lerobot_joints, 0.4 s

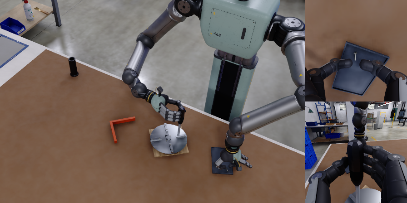R joints 3 37 -14 101 -62 30 107, 436 -77 199, 11 99 -3, 99 -11 4, 23, tips 0 -21 145, 23 20 146, 0 19 146, -23 18 147. L joints 87 32 -125 96 -56 -6 -76, 484 204 24, -2 2 -100, 65 -76 -3, 11, tips 0 15 129, 23 -102 129, 0 -14 131, -23 -101 130. Torso joints 780. Base. Camera 1499 333 1477, -61 -32 -73, -48 88 2
{"right_j1.pos": 2.5, "right_j2.pos": 37.1, "right_j3.pos": -13.5, "right_j4.pos": 101.1, "right_j5.pos": -62.1, "right_j6.pos": 30.2, "right_j7.pos": 106.7, "right_grip.pos": 18, "right_thumb_x.pos": 0.0, "right_thumb_y.pos": -21.1, "right_thumb_z.pos": 144.8, "right_index_x.pos": 23.0, "right_index_y.pos": 19.8, "right_index_z.pos": 146.2, "right_middle_x.pos": 0.0, "right_middle_y.pos": 19.2, "right_middle_z.pos": 145.9, "right_ring_x.pos": -23.0, "right_ring_y.pos": 18.5, "right_ring_z.pos": 146.6, "left_j1.pos": 87.0, "left_j2.pos": 31.8, "left_j3.pos": -124.5, "left_j4.pos": 95.8, "left_j5.pos": -55.9, "left_j6.pos": -5.5, "left_j7.pos": -76.1, "left_grip.pos": 9, "left_thumb_x.pos": 0.0, "left_thumb_y.pos": 15.2, "left_thumb_z.pos": 129.1, "left_index_x.pos": 23.0, "left_index_y.pos": -102.4, "left_index_z.pos": 129.0, "left_middle_x.pos": 0.0, "left_middle_y.pos": -13.9, "left_middle_z.pos": 130.6, "left_ring_x.pos": -23.0, "left_ring_y.pos": -101.2, "left_ring_z.pos": 130.5, "t1.pos": 780.0, "forward.pos": 0.0, "left.pos": 0.0, "turn_left.pos": 0.0}

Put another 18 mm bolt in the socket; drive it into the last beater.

{"right_j1.pos": 2.5, "right_j2.pos": 37.1, "right_j3.pos": -13.9, "right_j4.pos": 100.5, "right_j5.pos": -62.1, "right_j6.pos": 30.1, "right_j7.pos": 106.2, "right_grip.pos": 6, "right_thumb_x.pos": 0.0, "right_thumb_y.pos": 6.7, "right_thumb_z.pos": 131.8, "right_index_x.pos": 23.0, "right_index_y.pos": 4.8, "right_index_z.pos": 141.0, "right_middle_x.pos": 0.0, "right_middle_y.pos": 5.5, "right_middle_z.pos": 140.9, "right_ring_x.pos": -23.0, "right_ring_y.pos": 4.1, "right_ring_z.pos": 140.8, "left_j1.pos": 87.1, "left_j2.pos": 31.8, "left_j3.pos": -124.5, "left_j4.pos": 95.7, "left_j5.pos": -55.9, "left_j6.pos": -5.5, "left_j7.pos": -76.1, "left_grip.pos": 9, "left_thumb_x.pos": 0.0, "left_thumb_y.pos": 15.5, "left_thumb_z.pos": 129.4, "left_index_x.pos": 23.0, "left_index_y.pos": -102.2, "left_index_z.pos": 129.2, "left_middle_x.pos": 0.0, "left_middle_y.pos": -13.8, "left_middle_z.pos": 130.9, "left_ring_x.pos": -23.0, "left_ring_y.pos": -102.5, "left_ring_z.pos": 129.5, "t1.pos": 779.7, "forward.pos": 0.1, "left.pos": 0.1, "turn_left.pos": 0.0}
